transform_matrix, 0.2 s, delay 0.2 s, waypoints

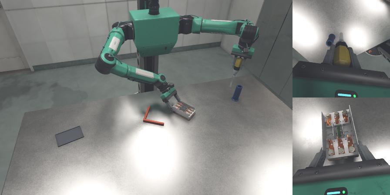R 561 20 27, 59 43 -68, 59 -81 0, 79. L 586 372 293, 1 -1 -100, -69 -73 0, 33. Base. Camera 1457 -415 943, -74 19 -65, 25 97 -1
right matrix: 0.551 0.588 0.592 0.561 0.400 -0.809 0.431 0.020 0.732 -0.001 -0.681 0.027; gripper: 0.079
left matrix: 0.727 -0.687 0.007 0.586 -0.687 -0.727 -0.013 0.372 0.014 0.005 -1.000 0.293; gripper: 0.033
base: 0.000 0.000 0.000

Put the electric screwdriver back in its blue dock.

right matrix: 0.570 0.580 0.582 0.561 0.405 -0.814 0.415 0.020 0.715 -0.001 -0.699 0.019; gripper: 0.069
left matrix: 0.788 -0.615 0.008 0.575 -0.615 -0.788 -0.007 0.426 0.010 0.001 -1.000 0.300; gripper: 0.000
